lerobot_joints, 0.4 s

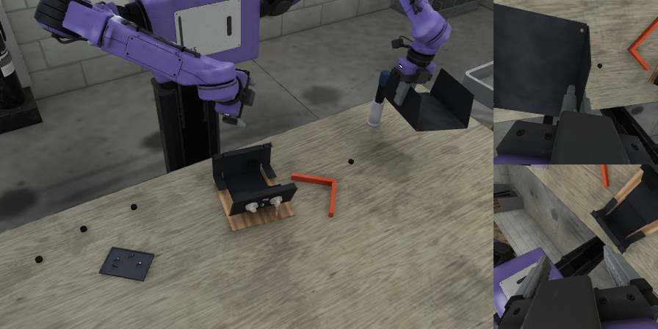R joints 131 31 48 97 15 -85 14, 422 -45 308, -45 54 -71, 48 -53 -70, 93. L joints 151 51 7 93 -24 -77 13, 492 428 211, -2 -14 -99, -21 -97 14, 5. Torso joints 740. Base. Camera 1193 -460 919, -64 35 -68, 48 88 1
{"right_j1.pos": 130.9, "right_j2.pos": 31.2, "right_j3.pos": 47.9, "right_j4.pos": 97.5, "right_j5.pos": 15.2, "right_j6.pos": -84.8, "right_j7.pos": 14.5, "right_grip.pos": 99, "left_j1.pos": 151.4, "left_j2.pos": 51.1, "left_j3.pos": 6.7, "left_j4.pos": 92.8, "left_j5.pos": -23.7, "left_j6.pos": -77.3, "left_j7.pos": 12.8, "left_grip.pos": 6, "t1.pos": 739.7, "forward.pos": 0.0, "left.pos": 0.0, "turn_left.pos": 0.0}

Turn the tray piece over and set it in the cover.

{"right_j1.pos": 130.9, "right_j2.pos": 49.5, "right_j3.pos": 51.2, "right_j4.pos": 100.4, "right_j5.pos": 32.9, "right_j6.pos": -73.3, "right_j7.pos": 16.6, "right_grip.pos": 99, "left_j1.pos": 160.4, "left_j2.pos": 57.4, "left_j3.pos": 9.2, "left_j4.pos": 101.9, "left_j5.pos": -3.6, "left_j6.pos": -79.0, "left_j7.pos": 24.3, "left_grip.pos": 0, "t1.pos": 740.0, "forward.pos": 0.0, "left.pos": 0.0, "turn_left.pos": 0.0}
